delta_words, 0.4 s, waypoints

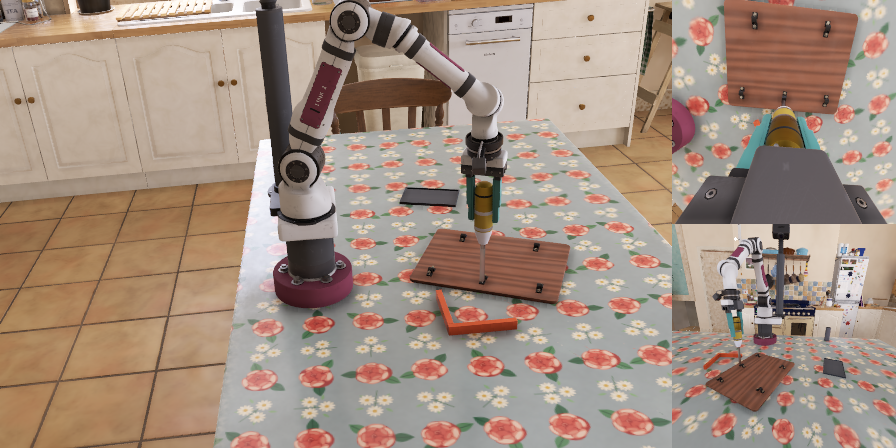R 253 647 1263, 4 100 8, 93 -1 -38, 36. Camera 819, -3 46 89, 100 7 0

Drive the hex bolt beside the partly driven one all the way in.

R right 2 tipaway 0 close 10
